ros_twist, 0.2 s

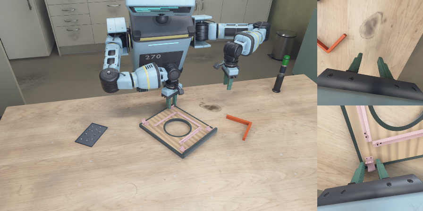R 395 0 38, 0 0 -100, 54 -84 0, 33. L 401 308 132, 0 1 -100, -100 6 0, 45. Base. Camera 1480 -264 876, -79 14 -60, 18 98 -1

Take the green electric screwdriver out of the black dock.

right_twist: {linear: {x: -0.007, y: 0.001, z: 0.111}, angular: {x: 0.11, y: 0.13, z: -0.06}}
right_gripper: {position: 0.033}
left_twist: {linear: {x: 0.012, y: 0.102, z: 0.008}, angular: {x: 0.28, y: -0.01, z: -0.95}}
left_gripper: {position: 0.062}
cmd_vel: {linear: {x: 0.000, y: 0.000}, angular: {z: 0.00}}
